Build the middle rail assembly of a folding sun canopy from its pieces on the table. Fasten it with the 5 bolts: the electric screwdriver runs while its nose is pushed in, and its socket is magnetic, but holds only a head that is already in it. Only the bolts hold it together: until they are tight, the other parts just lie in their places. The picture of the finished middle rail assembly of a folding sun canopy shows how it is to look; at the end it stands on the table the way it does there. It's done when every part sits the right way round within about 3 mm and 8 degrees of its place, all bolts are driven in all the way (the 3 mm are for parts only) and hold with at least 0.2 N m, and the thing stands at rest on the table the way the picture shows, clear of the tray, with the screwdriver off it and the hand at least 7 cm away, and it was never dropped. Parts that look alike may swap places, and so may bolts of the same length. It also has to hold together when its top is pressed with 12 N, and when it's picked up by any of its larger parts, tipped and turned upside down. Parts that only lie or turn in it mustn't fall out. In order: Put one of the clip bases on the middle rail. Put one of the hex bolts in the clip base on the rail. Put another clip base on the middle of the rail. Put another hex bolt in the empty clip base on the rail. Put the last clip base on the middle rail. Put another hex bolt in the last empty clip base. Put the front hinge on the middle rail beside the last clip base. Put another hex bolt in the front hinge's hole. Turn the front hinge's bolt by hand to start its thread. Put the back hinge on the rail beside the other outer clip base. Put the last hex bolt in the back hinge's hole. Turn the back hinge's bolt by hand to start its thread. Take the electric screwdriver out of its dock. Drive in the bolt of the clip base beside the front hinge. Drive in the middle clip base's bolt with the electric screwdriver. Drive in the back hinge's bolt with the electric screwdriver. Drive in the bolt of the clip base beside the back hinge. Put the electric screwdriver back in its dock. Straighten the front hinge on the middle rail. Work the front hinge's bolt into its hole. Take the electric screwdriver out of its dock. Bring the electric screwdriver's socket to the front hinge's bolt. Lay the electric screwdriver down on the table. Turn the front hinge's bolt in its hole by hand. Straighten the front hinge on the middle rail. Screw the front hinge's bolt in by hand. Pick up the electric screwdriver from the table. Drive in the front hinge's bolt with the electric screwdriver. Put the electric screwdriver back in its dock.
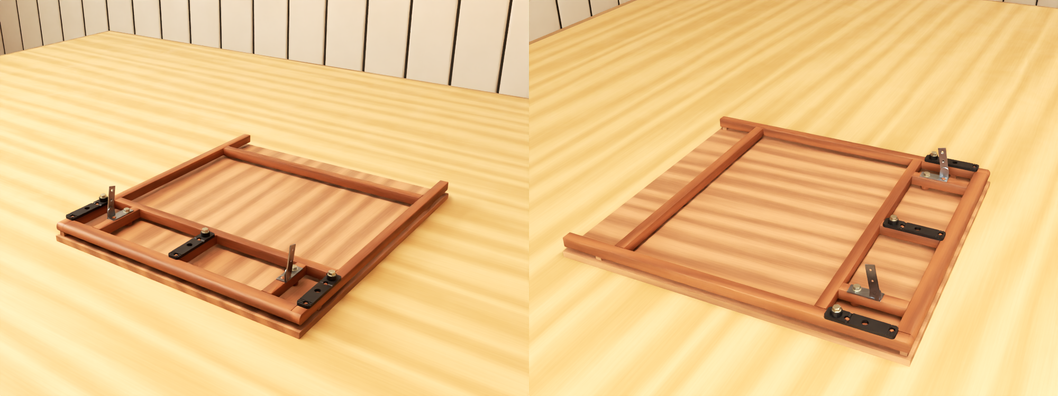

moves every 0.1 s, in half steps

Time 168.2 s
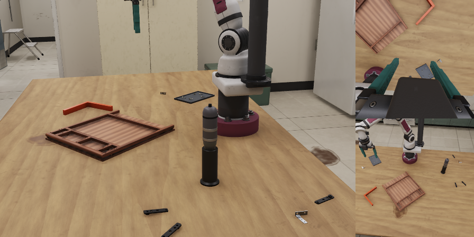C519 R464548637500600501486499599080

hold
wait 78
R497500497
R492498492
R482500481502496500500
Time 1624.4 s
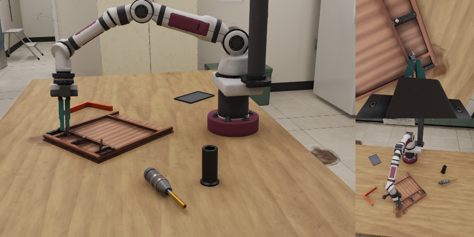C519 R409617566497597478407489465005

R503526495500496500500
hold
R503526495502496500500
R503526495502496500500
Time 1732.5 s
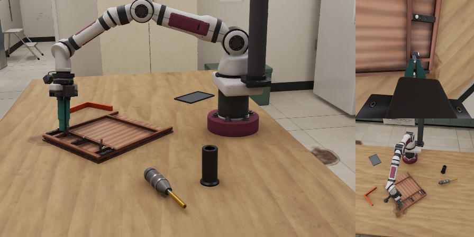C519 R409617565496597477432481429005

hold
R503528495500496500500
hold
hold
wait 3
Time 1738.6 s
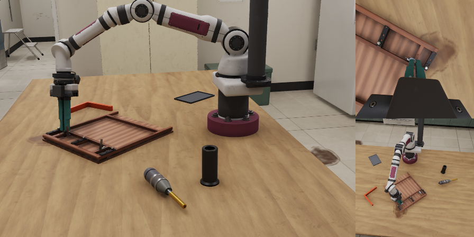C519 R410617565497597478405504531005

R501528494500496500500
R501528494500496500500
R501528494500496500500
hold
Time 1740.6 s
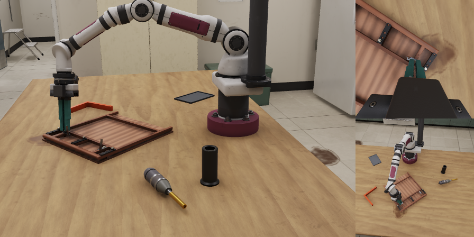C519 R410617565497597477403502524005

hold
hold
R503526495500496500500
hold
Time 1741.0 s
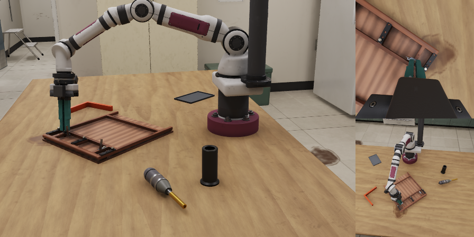C519 R409617565497597477403502523005

R503526495500496500500
hold
R501526494500496500500
R501526494502494500500
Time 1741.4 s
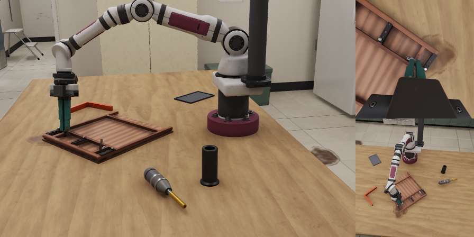C519 R409617565497597477402502521005

hold
R501526494500496500500
R501526494500496500500
hold
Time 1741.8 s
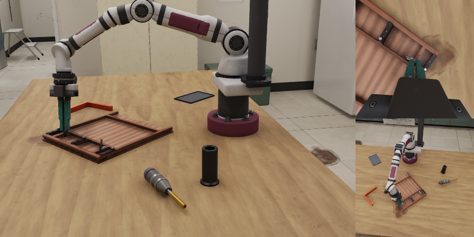C519 R409617565497597477402501519005

R503526495500496500500
R503528495500496500500
R503528495502496500500
R503528495502496500500
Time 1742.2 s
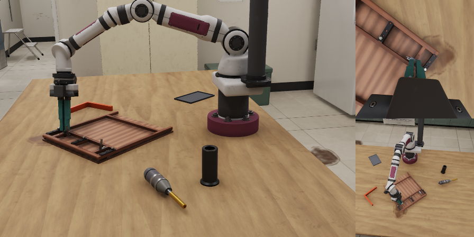C519 R409617565497597477402501518005

R503528495500496500500
R503528495500496500500
hold
R503528495502494500500
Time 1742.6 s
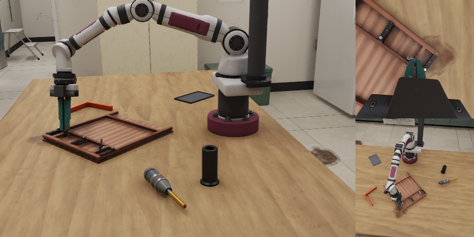C519 R409617565496597477401500517005

hold
hold
R503528495500496498500
hold
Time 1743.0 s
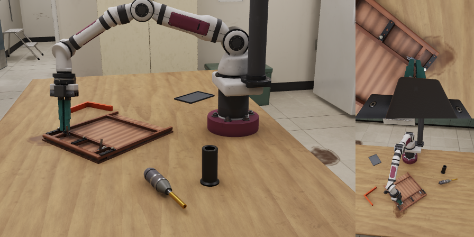C519 R409617565497597477401500515005

R503528495500496500500
hold
R503526495502496500500
hold
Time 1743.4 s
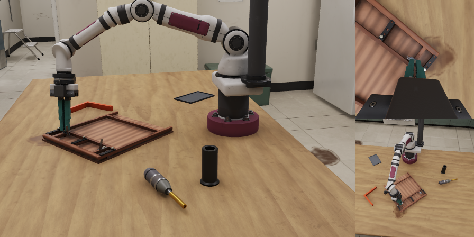C519 R409617565496597477401500514005

R503526495500494500500
hold
R503528495
R503528495502496500500
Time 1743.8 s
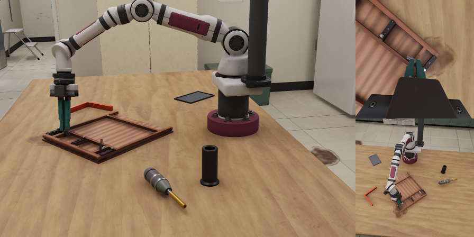C519 R409617565497597477401499512005

hold
R503528495500496500500
R503528495500496498500
R503528495500496498500
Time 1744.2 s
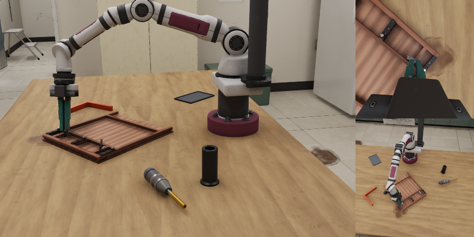C519 R409617565497597477401499511005

R503528495500496500500
R503526495502496500500
R503528495502496500500
R503528495500494500500
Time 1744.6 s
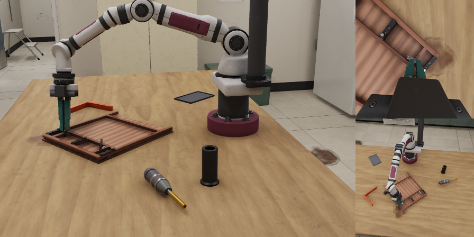C519 R409617565496597478400498509005

hold
hold
R503528495502496500500
hold
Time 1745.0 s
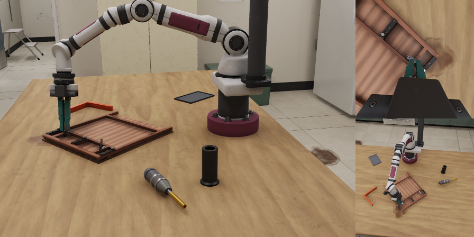C519 R409617565496597477400498507005

R503528495500496500500
R503528495500496498500
hold
R503528495500496500500
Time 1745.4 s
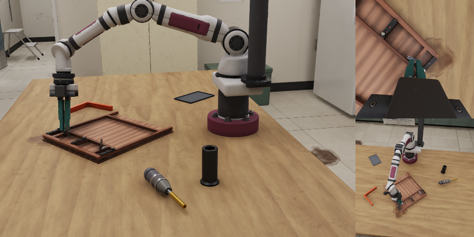C519 R409617565497597477400498506005

hold
hold
hold
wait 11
R503526497502498498509
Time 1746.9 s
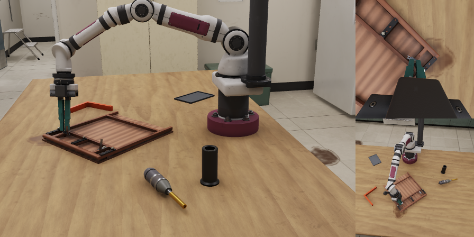C519 R409617565497597477400498505005

R502518498
R504510501500502498500
R504508501499524494500
R504508501499544487500
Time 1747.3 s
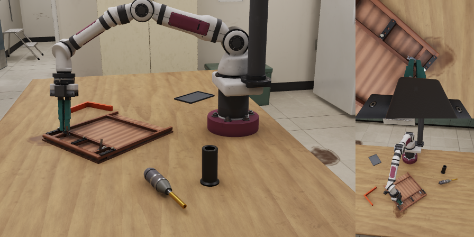C519 R409617565496597477401500516006

R504508501500536490500
hold
hold
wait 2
R504508499500500498490
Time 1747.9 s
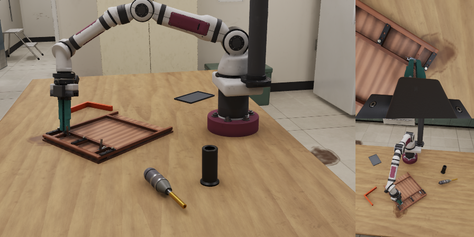C519 R410617565497597477404503527005

hold
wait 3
R504512499
R505514497
R505518495
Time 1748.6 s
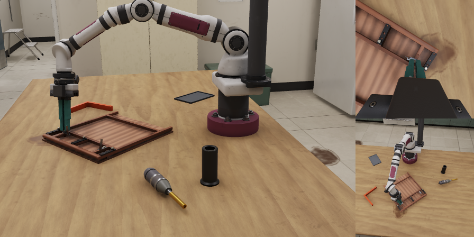C519 R410617565497597477404503527005

R505522495
R504524493
R504526493
hold
hold
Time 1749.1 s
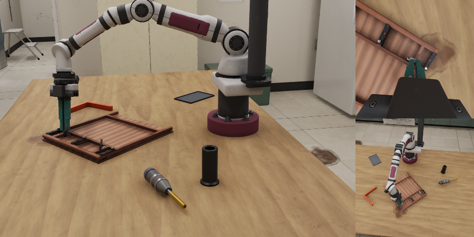C519 R410617565497597478404503527005

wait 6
R503526495500498500500
hold
R503526495500496500500
hold
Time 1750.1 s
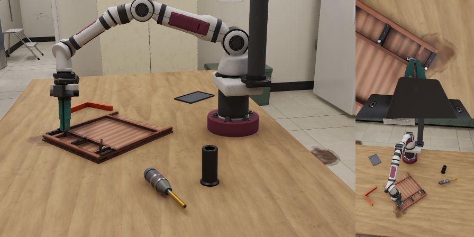C519 R409617565496597477404503526005

R503526495500496498500
hold
R503526495500496500500
hold
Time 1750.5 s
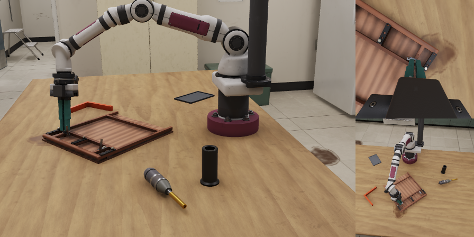C519 R409617565497597477403503525005

R503526495502496500500
hold
R503526495500496500500
hold
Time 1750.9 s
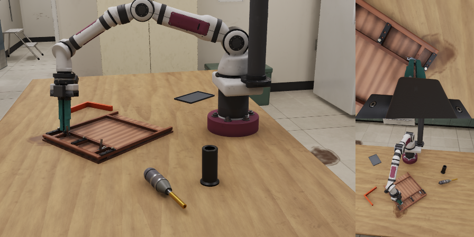C519 R409617565496597477403502524005

R503526495500496498500
R503526495500494498500
hold
R503526495502496500500
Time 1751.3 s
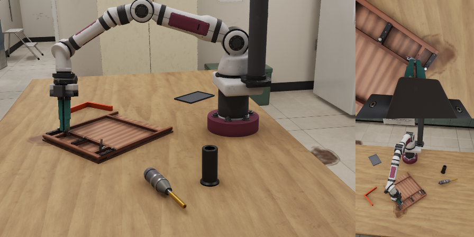C519 R409617565497597477402502522005

R503526497
R503526497500496500500
R503526497500496500500
R503526495502496500500
